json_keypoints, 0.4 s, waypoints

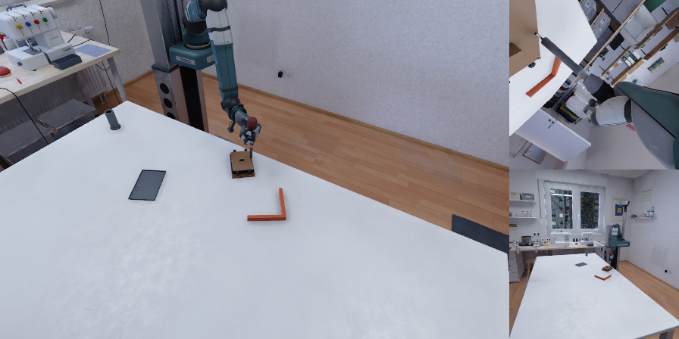R 578 -451 170, 25 -97 0, 97 25 6, 0, tips 35 65 102, 20 40 65, 5 40 64. Base. Camera 942 -1101 780, -31 63 -71, 89 46 2
{"arm": {"points": [547.3, -335.1, 170.5, 568.1, -453.7, 169.7, 587.4, -448.6, 171.0], "thumb": [34.7, 64.8, 102.4], "index": [20.4, 39.8, 64.7], "middle": [5.4, 40.2, 63.8]}, "base": [0.0, 0.0, 0.000]}

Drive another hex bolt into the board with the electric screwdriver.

{"arm": {"points": [549.2, -335.1, 169.8, 568.9, -453.9, 168.2, 588.3, -449.1, 169.5], "thumb": [34.2, 65.6, 102.0], "index": [21.4, 48.8, 57.7], "middle": [6.4, 46.1, 59.5]}, "base": [0.2, 0.0, 0.000]}
